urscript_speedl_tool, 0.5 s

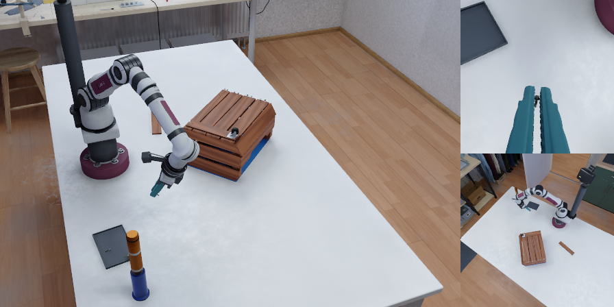R -211 1015 1129, -44 86 26, 14 -22 97, 6. Camera 1144, 1 61 79, 100 -2 0

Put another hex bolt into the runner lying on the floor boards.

speedl(in_tool([-0.024, 0.225, -0.043, -0.37, 0.33, 0.38]), a=5)
rq_move(255)
